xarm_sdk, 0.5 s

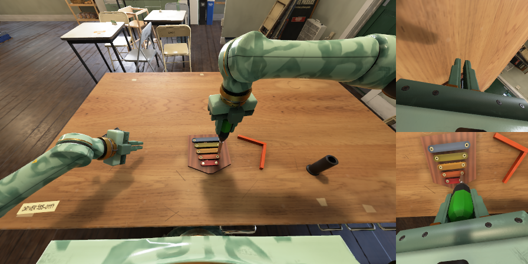R 423 -89 215, 0 0 -100, 17 -99 0, 34. L 447 232 84, 53 -37 -76, 77 -17 62, 7. Base. Camera 167 -1 541, 60 -1 -80, -1 -100 0
right.set_servo_cartesian([422.9, -89.1, 214.8, -179.8, 0.0, 9.9])
right.set_gripper_position(264)
left.set_servo_cartesian([446.7, 232.3, 84.3, 140.8, 11.1, 68.6])
left.set_gripper_position(53)
base.move(0.0, 0.0, 0.0)

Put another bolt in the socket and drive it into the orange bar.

right.set_servo_cartesian([423.3, -89.1, 214.8, -179.9, -0.4, 9.9])
right.set_gripper_position(0)
left.set_servo_cartesian([463.0, 293.9, 81.1, 169.6, 28.8, 124.7])
left.set_gripper_position(65)
